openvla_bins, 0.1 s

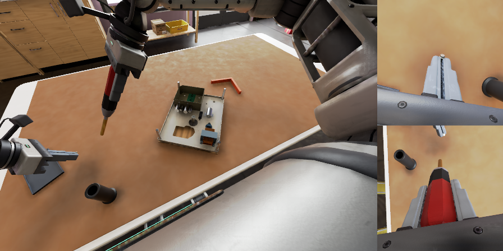R -186 -84 323, -51 71 49, -50 -70 51, 31. L -377 99 423, 34 23 91, 84 35 -41, 2. Base. Head -25 54. Camera 1248, 0 -59 -81

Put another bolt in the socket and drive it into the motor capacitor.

128 128 128 128 128 128 1 140 121 124 140 143 139 1 128 128 128 128 128
